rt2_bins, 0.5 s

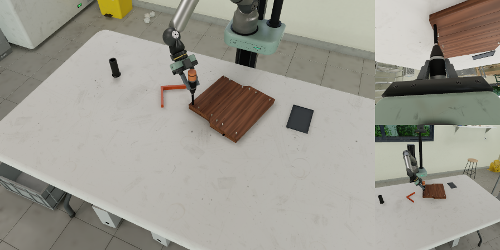R 738 -21 918, 34 58 -74, -87 50 0, 36. Base. Camera 1634 403 1849, -56 -29 -77, -42 91 -3

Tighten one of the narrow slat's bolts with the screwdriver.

0 128 128 128 128 128 128 194 128 128 128
